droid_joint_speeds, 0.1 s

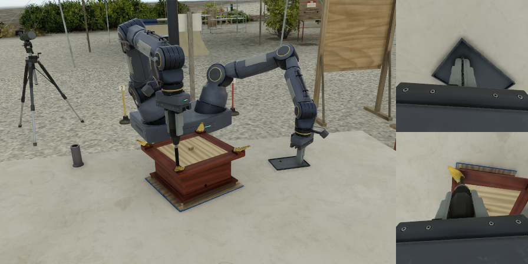R joints -1 38 -3 60 -18 81 73, 581 -281 285, 1 0 -100, -95 -31 -1, 31. L joints 30 61 30 77 -57 58 -140, 555 295 15, -2 -1 -100, 31 -95 0, 2. Torso joints 514. Base. Camera 1470 -656 659, -83 42 -37, 47 88 -3

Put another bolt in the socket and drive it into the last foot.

[0.01, 0.01, 0.00, 0.04, 0.00, -0.05, 0.01, 0.81, 0.01, -0.05, 0.00, 0.01, 0.03, 0.02, 0.06, 0.98, 0.000, 0.000, 0.000, 0.00]
